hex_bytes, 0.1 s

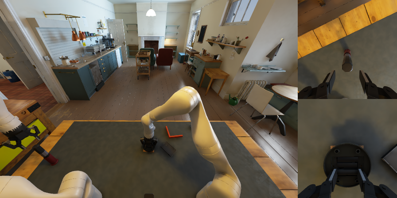R 0 788 453, 0 100 -2, 100 0 -8, 48. L -729 568 346, 0 100 0, 43 0 91, 57. Camera 843, 0 58 82, 100 0 0

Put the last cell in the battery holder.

80080080080080080043D80080080080080080055E
